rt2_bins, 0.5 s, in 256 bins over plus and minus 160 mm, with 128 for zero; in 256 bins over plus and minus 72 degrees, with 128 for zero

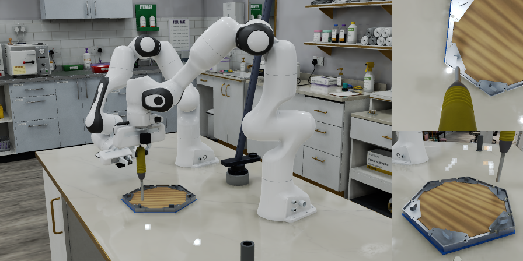R 429 -213 105, -21 94 -26, 98 21 0, 2. L 484 91 232, 1 -2 -100, -99 -14 0, 34. Camera 1062 1658 707, -45 -86 -23, -89 46 -2

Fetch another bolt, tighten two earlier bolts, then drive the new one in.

0 128 128 128 128 128 128 254 123 136 128 128 128 125 169
